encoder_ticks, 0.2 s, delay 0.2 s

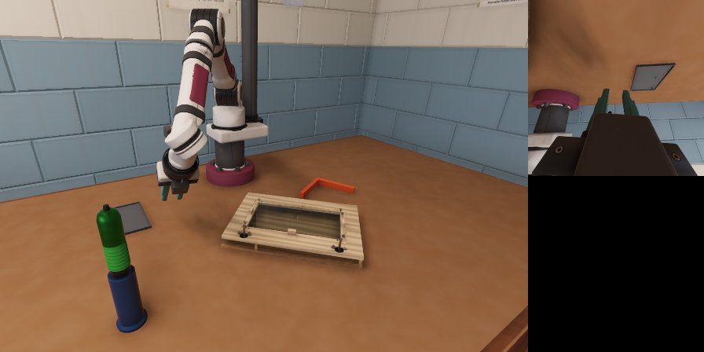R joints 34 50 88 -51 95 -43, 221 -257 92, -66 -1 -75, -10 -99 9, 24. Camera 873 -397 426, -78 48 -40, 52 86 2
2434,2614,3047,1472,3126,1556,24

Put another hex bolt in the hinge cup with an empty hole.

2430,2688,3077,1201,3114,1486,24
